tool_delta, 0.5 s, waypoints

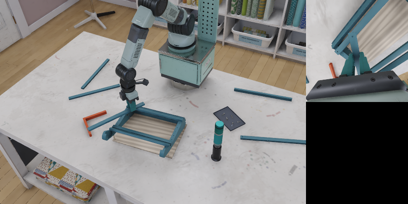R -189 1131 1145, 0 100 0, 52 0 -85, 18. Camera 1272, -5 69 72, 100 7 0

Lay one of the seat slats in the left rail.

R571603489500500574482
